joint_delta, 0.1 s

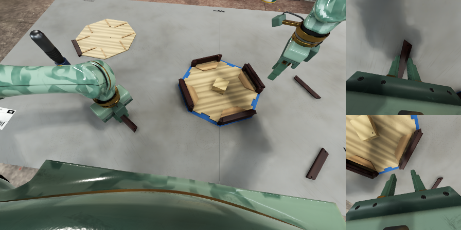R joints 129 38 -139 90 133 -71 173, 559 -288 112, 0 0 -100, 90 -44 0, 40. L joints 74 58 -88 132 95 -101 -18, 365 221 13, 0 0 -100, 82 -57 0, 21. Torso joints 238. Base. Camera 171 8 489, 43 6 -90, 14 -99 0

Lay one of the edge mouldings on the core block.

L508502501506511494506497
